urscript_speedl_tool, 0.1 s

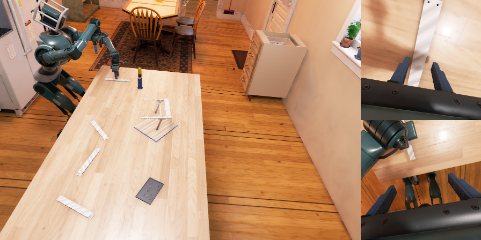R -590 867 1859, 0 100 0, -4 0 -100, 110. L -474 1137 1902, 0 100 0, 0 0 -100, 46. Base. Camera 1180, 6 64 76, 100 -9 0

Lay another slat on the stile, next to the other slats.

speedl(in_tool([0.000, 0.000, 0.000, 0.00, 0.00, 0.00]), a=5) # right
rq_move(0) # right
speedl(in_tool([-0.003, -0.010, 0.030, 0.00, 0.00, 0.00]), a=5) # left
rq_move(148) # left
set_base([0.000, 0.000, 0.00])
